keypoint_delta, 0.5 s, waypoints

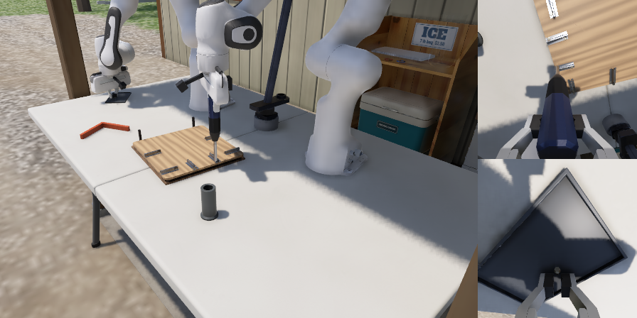R -621 569 1694, 0 100 0, -63 0 -78, 8. L -73 369 1007, -1 100 0, -30 -1 95, 33. Camera 587, 0 48 88, 100 0 0

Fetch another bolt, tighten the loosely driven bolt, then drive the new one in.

R497501502504501504498501497 L500501500510500468490499532
